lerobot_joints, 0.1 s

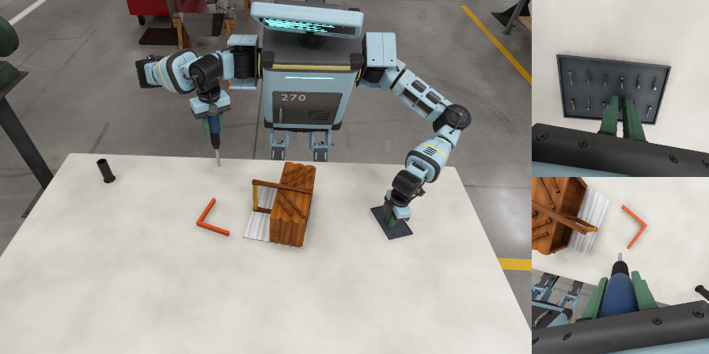R joints 125 63 -75 117 107 -110 27, 402 -309 1126, 0 0 -100, 50 -86 0, 34. L joints 82 55 -81 98 70 -77 145, 473 321 778, 0 0 -100, 98 18 0, 9. Torso joints 440. Base. Camera 1283 -98 1823, -70 -4 -71, -5 100 0
{"right_j1.pos": 125.0, "right_j2.pos": 63.0, "right_j3.pos": -75.2, "right_j4.pos": 116.7, "right_j5.pos": 107.5, "right_j6.pos": -110.0, "right_j7.pos": 27.4, "right_grip.pos": 31, "left_j1.pos": 81.6, "left_j2.pos": 54.8, "left_j3.pos": -80.6, "left_j4.pos": 98.0, "left_j5.pos": 70.0, "left_j6.pos": -76.7, "left_j7.pos": 144.6, "left_grip.pos": 8, "t1.pos": 440.4, "forward.pos": 0.0, "left.pos": 0.0, "turn_left.pos": 0.0}

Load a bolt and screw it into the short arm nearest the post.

{"right_j1.pos": 125.1, "right_j2.pos": 63.0, "right_j3.pos": -75.1, "right_j4.pos": 116.7, "right_j5.pos": 107.5, "right_j6.pos": -110.1, "right_j7.pos": 27.4, "right_grip.pos": 1, "left_j1.pos": 81.3, "left_j2.pos": 54.6, "left_j3.pos": -80.7, "left_j4.pos": 97.6, "left_j5.pos": 69.8, "left_j6.pos": -76.4, "left_j7.pos": 144.5, "left_grip.pos": 9, "t1.pos": 440.4, "forward.pos": 0.0, "left.pos": -0.1, "turn_left.pos": 0.0}
